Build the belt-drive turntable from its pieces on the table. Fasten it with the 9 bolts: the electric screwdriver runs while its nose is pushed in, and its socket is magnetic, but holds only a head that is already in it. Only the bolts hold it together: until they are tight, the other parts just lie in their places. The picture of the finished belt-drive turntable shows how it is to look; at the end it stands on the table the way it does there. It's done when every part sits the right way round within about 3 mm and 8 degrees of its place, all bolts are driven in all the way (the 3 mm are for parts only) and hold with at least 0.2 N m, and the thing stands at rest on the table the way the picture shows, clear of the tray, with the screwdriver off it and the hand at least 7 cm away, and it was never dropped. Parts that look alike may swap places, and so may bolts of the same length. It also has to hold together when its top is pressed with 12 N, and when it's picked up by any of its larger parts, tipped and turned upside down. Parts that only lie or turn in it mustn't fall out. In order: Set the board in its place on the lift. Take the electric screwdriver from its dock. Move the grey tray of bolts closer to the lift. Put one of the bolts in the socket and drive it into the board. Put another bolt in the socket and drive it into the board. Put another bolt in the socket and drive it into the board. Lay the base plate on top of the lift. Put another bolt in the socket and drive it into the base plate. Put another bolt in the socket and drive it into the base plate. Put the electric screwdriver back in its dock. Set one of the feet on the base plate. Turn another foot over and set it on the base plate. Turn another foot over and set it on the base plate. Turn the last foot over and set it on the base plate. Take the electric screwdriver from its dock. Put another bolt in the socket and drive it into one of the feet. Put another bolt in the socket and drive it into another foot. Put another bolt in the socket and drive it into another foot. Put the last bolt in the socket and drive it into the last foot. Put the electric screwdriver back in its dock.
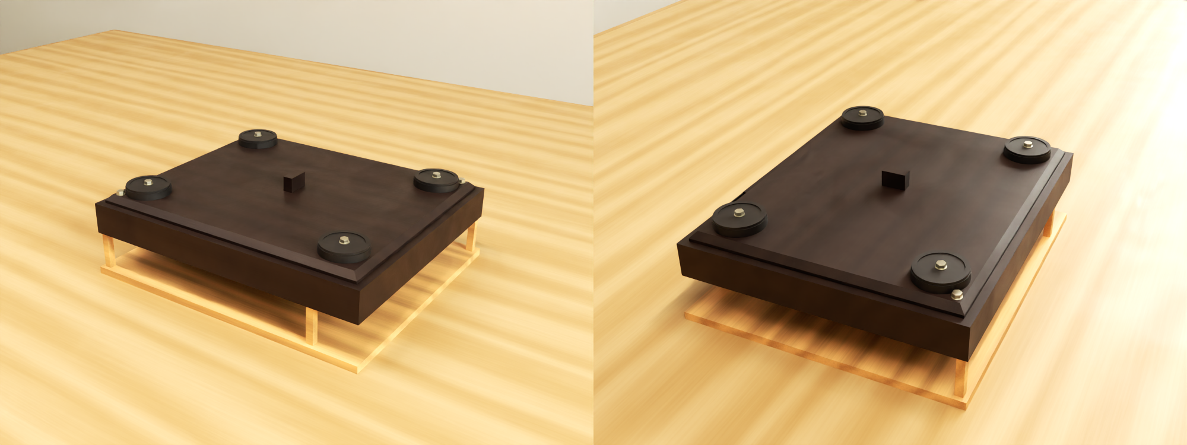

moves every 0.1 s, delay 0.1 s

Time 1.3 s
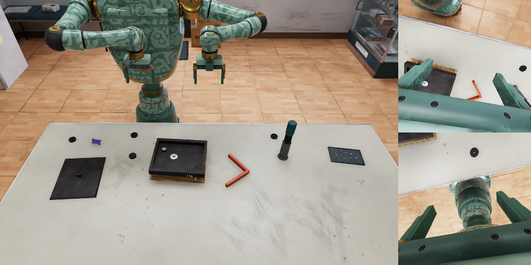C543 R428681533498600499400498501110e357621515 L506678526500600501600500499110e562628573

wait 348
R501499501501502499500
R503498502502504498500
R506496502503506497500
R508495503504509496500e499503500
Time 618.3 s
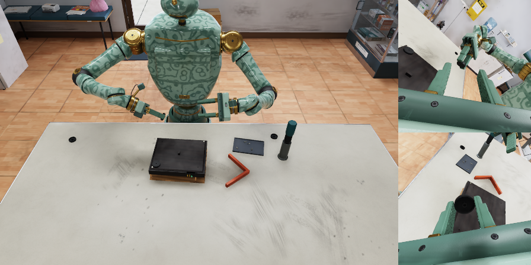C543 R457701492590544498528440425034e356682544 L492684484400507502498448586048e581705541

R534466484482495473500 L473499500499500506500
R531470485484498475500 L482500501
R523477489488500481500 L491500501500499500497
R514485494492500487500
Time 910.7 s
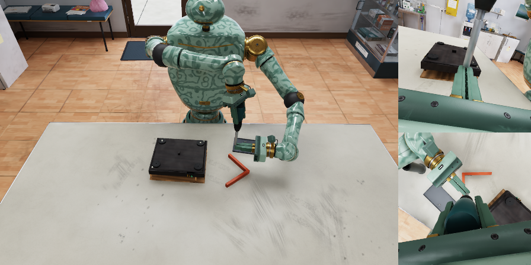C543 R535681463518597482434498425037e461633505 L533717463402501518518500598002e607700520

R500500501
R500498501
R500498501
hold
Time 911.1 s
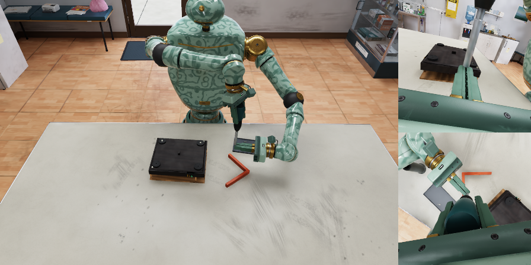C543 R534680463518597482434498425037e461632505 L533717463402500518518500598002e606700520

hold
hold
hold
hold
hold
hold
L500498501500500501500
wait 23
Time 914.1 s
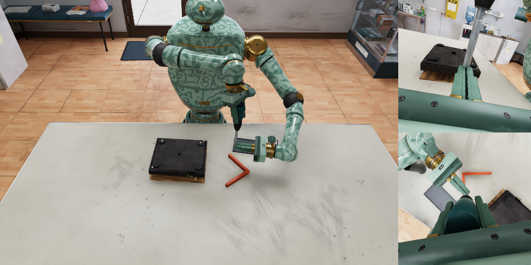C543 R534680463518597482434498425037e461632505 L533717463402500518518500598002e606700520

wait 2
L500499500500500500514
L500499500500500500512
R500498501 L500500501
hold
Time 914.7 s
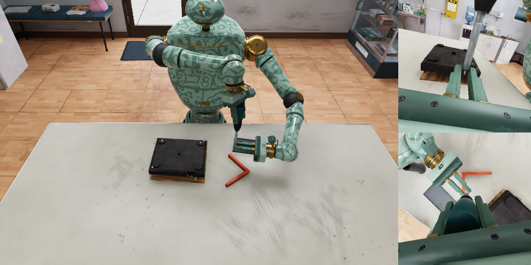C543 R534681463518597482434498425037e461633505 L533717463402500518518500598014e606700520

hold
L504500500
L510500499
L516502502502500494500
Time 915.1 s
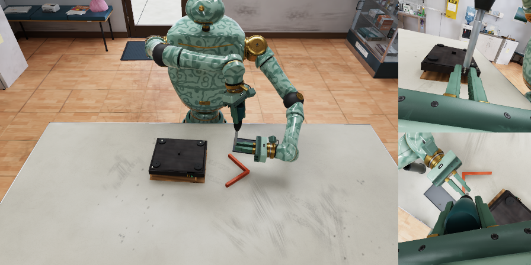C543 R534680463518597482434498425037e461632505 L535717462402500518518500598014e607700520

R499498501 L519505508504500487500
R495499501 L515507517506499478500
R489499500500501500500 L510509525508497471500
R478498498e479494498 L507511528508495468500
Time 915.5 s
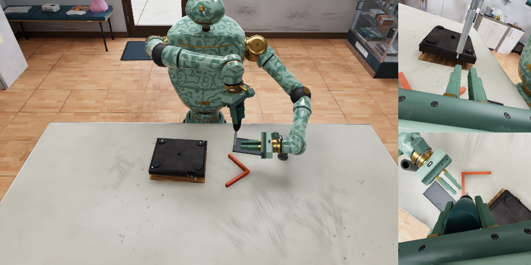C543 R533681462518597482434498425037e460632505 L541720467404522518516488598014e614695524

R468498496500502500500 L508512528508494466503e526469514
R459498495500503500500e462495498 L508511527507492467500
R452502491501503500500 L509513526507491467500e516479507
R451496491500503500500e458495502 L510507526505490468500
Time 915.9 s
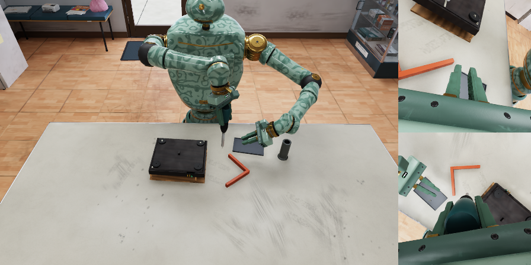C543 R518680460518597481431498428037e447631504 L545725479424564513495474597014e625682531

R450499493500503501500 L510511529505488467495e507486499
R451494492500503500500e462496506 L511506527502487468500
R452501491501503500500 L512509528501486468500e498493489
R454496490500503500500e468499508 L511506526499486469500
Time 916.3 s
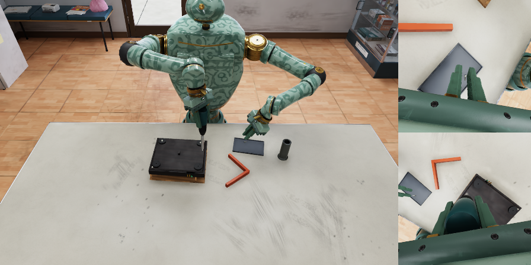C543 R497680456517597481428499431037e429631505 L550728490461592506466479592011e628674531

R453500492500503501500 L512513526499485470500e487500477
R453494493499503500500e468500511 L509517518498489478500
R451500495500503501500 L506527512499494486500
R451496493500503500500 L502523505499497493500
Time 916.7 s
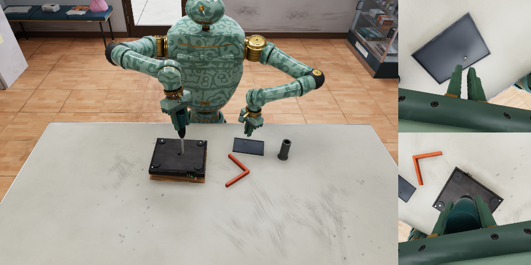C543 R476680453516597480425499434037e414633509 L554735499496600499445499584011e624673524

R452500493500503500500 L500518504
R456500492500503500500 L500509501
R462503493500503501500
R475509496
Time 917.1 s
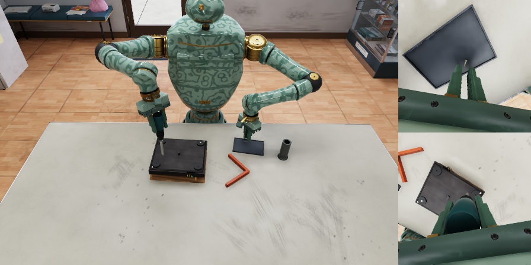C543 R456681449515597479422499438037e402635514 L554742500500600498444501583011e622676523

R488515499
R496515500 L500500501
R500512501
R501506502
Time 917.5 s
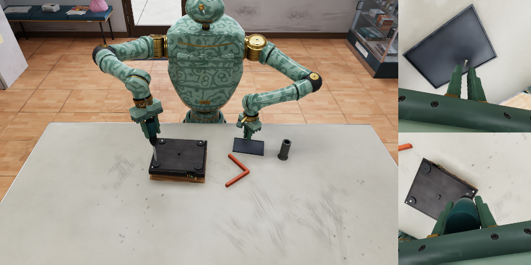C543 R451688448514597479421498438037e398639516 L554742500500600499444501583011e622676523

hold
hold
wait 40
R500500501
R499501501
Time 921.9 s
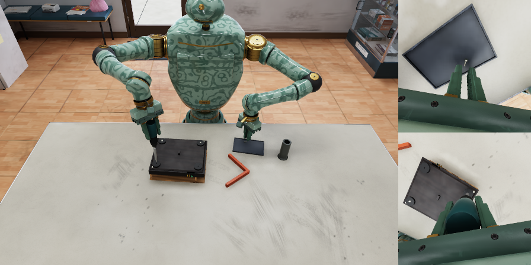C543 R451689449514597479421498438037e398640516 L554742500500600499444501583011e622676523

R498503502
R498503502
R499503501
R500503501
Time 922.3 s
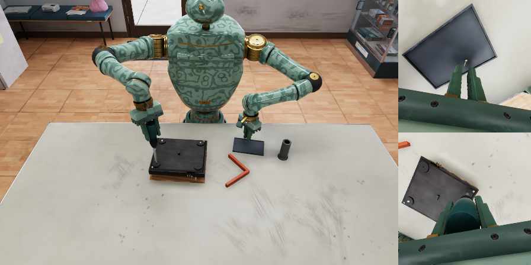C543 R451691449514597479421498438037e397641516 L554742501500600499444501583011e622676523

R500503501
R500502501
R500498501
hold
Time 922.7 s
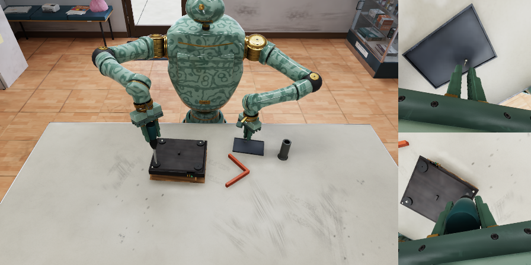C543 R450692449514597479421498438037e397642516 L554742501500600499444501583011e622676523

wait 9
R500499501
R500500501
R500500500
hold
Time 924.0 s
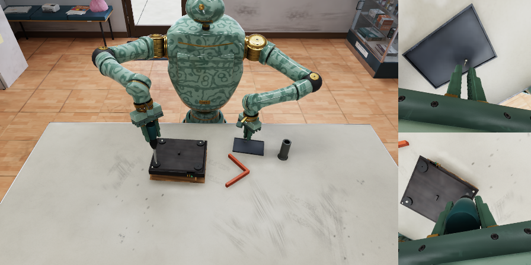C543 R450692449514597479421498438037e397642516 L554742501500600499444501583011e622676523

hold
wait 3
R500500501
R500499501
hold
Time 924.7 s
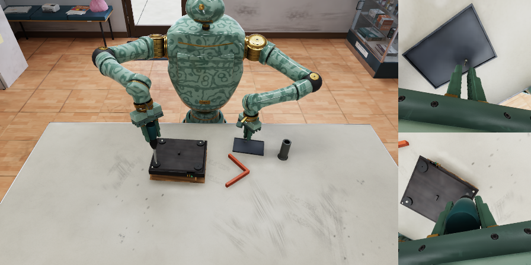C543 R450692449514597479421498438037e397642516 L554742501500600499444501583011e622676523

hold
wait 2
Re499514498
hold
hold
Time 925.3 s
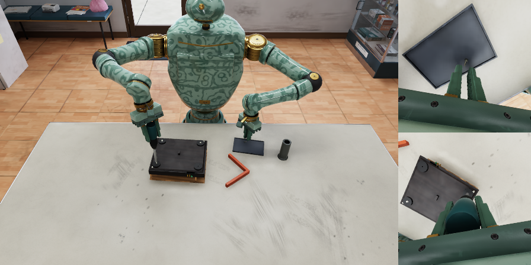C543 R451692449514597479421498438037e397644515 L554742500500600499444501583011e622676523

hold
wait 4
R500500500
hold
R500499499
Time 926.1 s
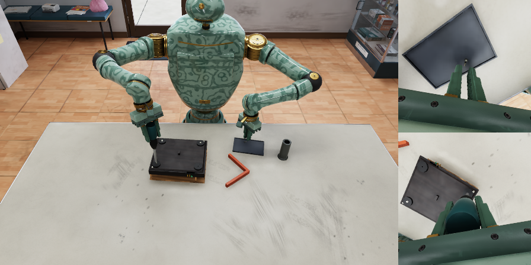C543 R451692449514597479421498438037e397645515 L554742501500600499444501583011e622676523

hold
R499499500
hold
R499499501
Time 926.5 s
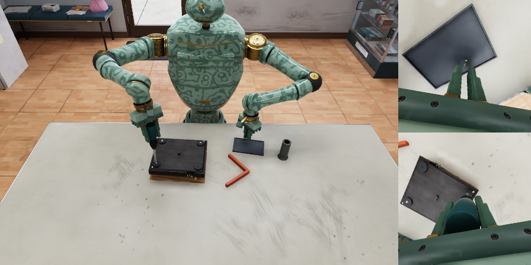C543 R450692449514597479421498438037e397645515 L554742501500600499444501583011e622676523

hold
R500500502
hold
R501499501
hold
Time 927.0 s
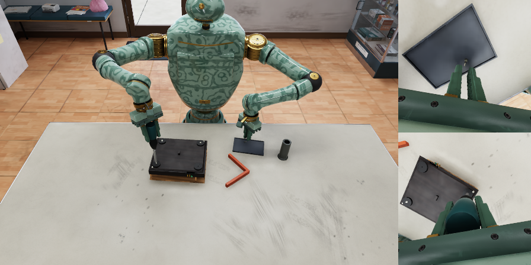C543 R450692449514597478421498438037e396646515 L554742501500600499444501583011e622676523

R500498500
R499499500
R499500500
hold
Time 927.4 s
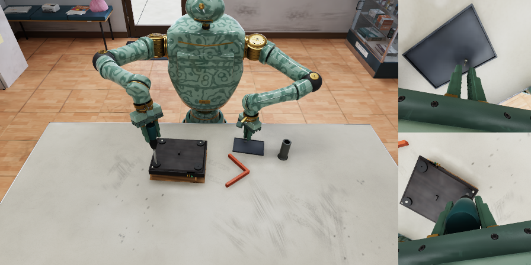C543 R450693449514597479421498438037e397646515 L554742501500600499444501583011e622676523

R501499501
R501500502
hold
hold
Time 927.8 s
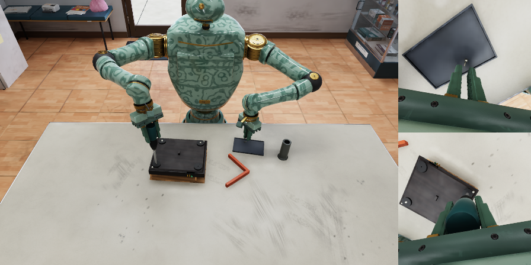C543 R450693449514597479421498438037e397646515 L554742501500600499444501583011e622676523

R500499501
hold
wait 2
Re499518497
hold
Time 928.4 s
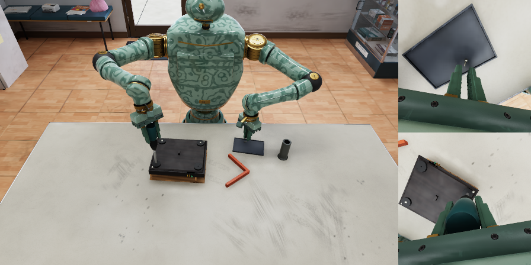C543 R450694449514597479421498438037e397646515 L554742500500600499444501583011e622676523

hold
hold
hold
hold
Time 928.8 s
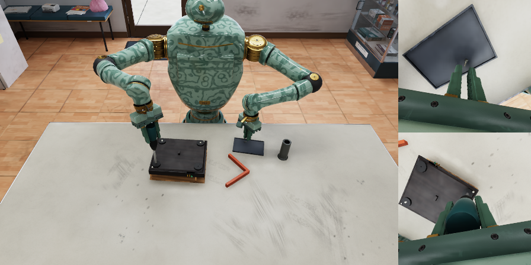C543 R450693449514597479421498438037e397651514 L554742500500600499444501583011e622676523

R500499500
R500499500
R501499500
R501500500
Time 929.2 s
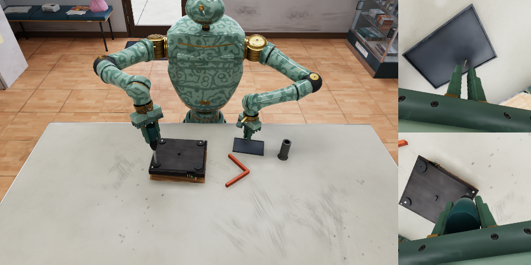C543 R450694449514597479421498438037e397651514 L554742500500600499444501583011e622676523

hold
R500500500
hold
R500500501
R499500501
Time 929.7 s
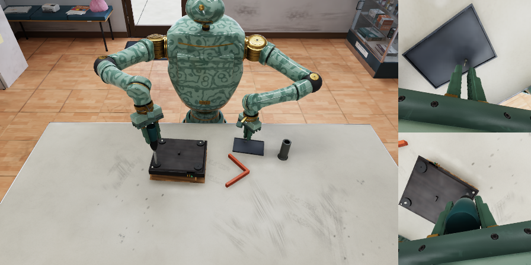C543 R451694448514597479421498438037e397651514 L554742501500600499444501583011e622676523

R499500501
hold
hold
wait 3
Re501505500
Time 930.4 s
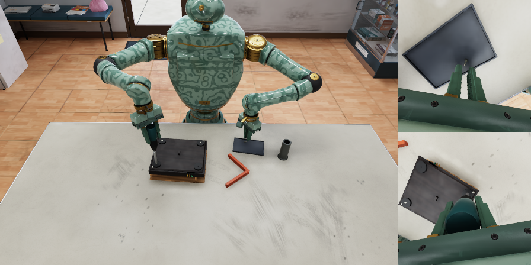C543 R451694449515597479421498438037e397651514 L554742501500600499444501583011e622676523

hold
hold
hold
R500502501
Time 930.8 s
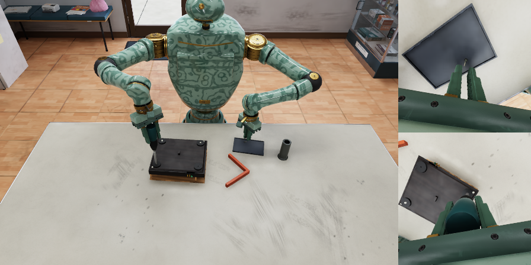C543 R450694449514597479421498438037e397652514 L554742501500600499444501583011e622676523

R500504501
hold
hold
hold
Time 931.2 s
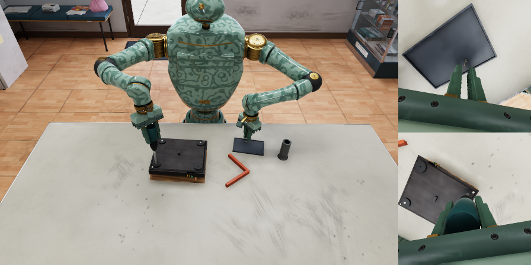C543 R450694449514597479421498438037e397653514 L554742501500600499444501583011e622676523

R500502500
hold
hold
hold
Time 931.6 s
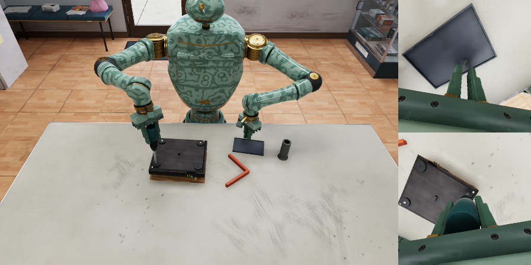C543 R450695449514597479421498438037e397653514 L554742501500600499444501583011e622676523

R500503500
R500504500
hold
R500503500
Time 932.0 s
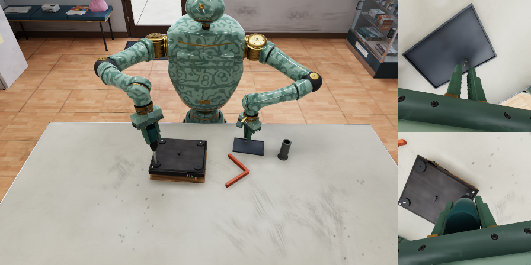C543 R450695449514597479421498438037e397653514 L554742501500600498444501583011e622676523

R500504500
hold
hold
R500504500
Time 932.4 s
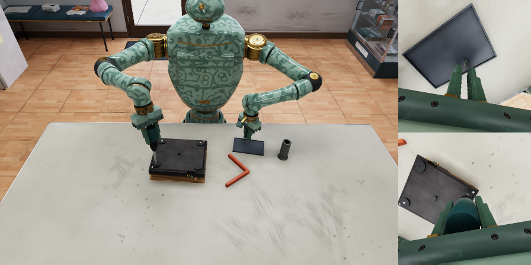C543 R450695449514597479421498438037e397653514 L554742501500600498444501583011e622676523

hold
hold
R500504500
hold
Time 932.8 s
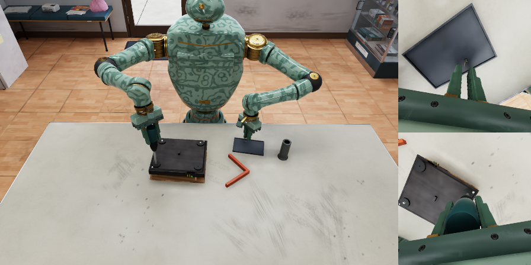C543 R450695449514597479421498438037e397653514 L554742501500600498444501583011e622676523

R500504500
hold
R500505500
hold
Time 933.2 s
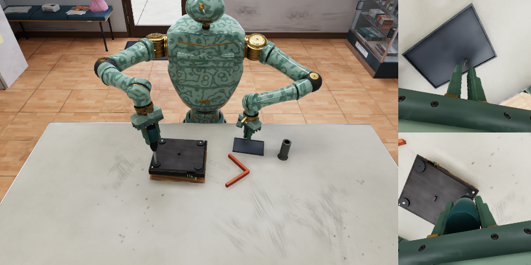C543 R450696449514597479421498438037e397653514 L554742501500600498444501583011e622676523

hold
hold
hold
hold
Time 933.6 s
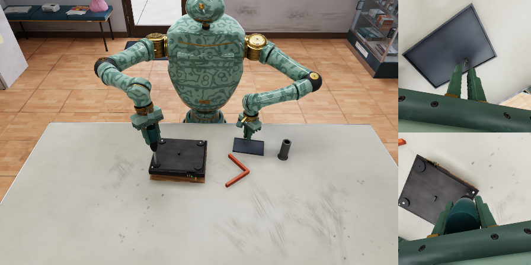C543 R450696449514597479421498438037e397653514 L554742501500600498444501583011e622676523

hold
hold
hold
R501505500
